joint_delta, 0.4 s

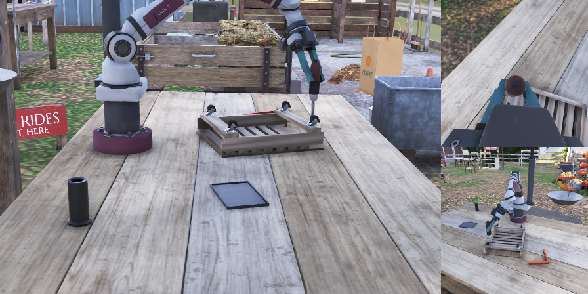R joints -19 46 65 -61 77 71, 555 41 204, 29 -50 -82, -86 -51 0, 29. Camera 271 -1607 475, 1 96 -28, 100 0 2

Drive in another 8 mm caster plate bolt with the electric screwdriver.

R501504500501498509471
